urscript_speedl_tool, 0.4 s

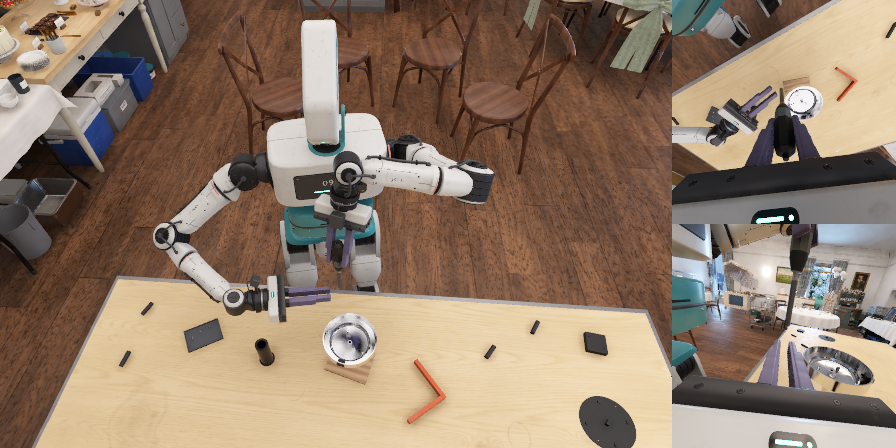R -60 1057 604, 99 7 13, 13 0 -99, 14. L -23 877 602, -11 95 -28, 93 0 -38, 30. Base. Camera 2026, -2 77 63, 100 3 0

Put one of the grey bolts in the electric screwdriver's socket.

speedl(in_tool([0.001, -0.002, -0.031, 0.00, -0.08, 0.01]), a=5) # right
rq_move(227) # right
speedl(in_tool([0.000, 0.000, 0.000, 0.00, 0.00, 0.00]), a=5) # left
rq_move(255) # left
set_base([0.000, 0.000, 0.000])
